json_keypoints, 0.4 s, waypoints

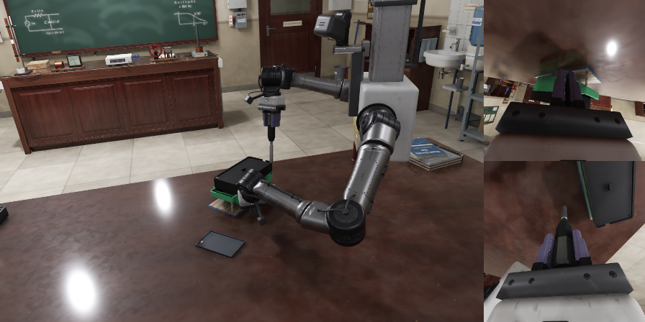R 410 113 335, 0 18 -98, 79 -60 -11, 29. L 458 314 82, 10 -54 -84, 96 27 -6, 4. Base. Camera 233 1435 779, 20 -89 -41, -98 -20 -6
{"right": {"points": [409.5, 91.4, 453.2, 390.5, 127.6, 337.8, 429.4, 98.1, 332.6]}, "left": {"points": [446.6, 377.9, 183.2, 469.7, 317.0, 81.7, 446.5, 310.5, 83.2]}, "base": [0.0, 0.0, 0.000]}

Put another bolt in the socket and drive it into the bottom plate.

{"right": {"points": [364.2, 102.3, 447.3, 356.3, 136.2, 332.1, 372.4, 124.2, 329.2]}, "left": {"points": [400.4, 348.0, 172.3, 420.8, 259.8, 92.5, 395.7, 256.4, 93.9]}, "base": [-0.1, 0.1, 0.000]}
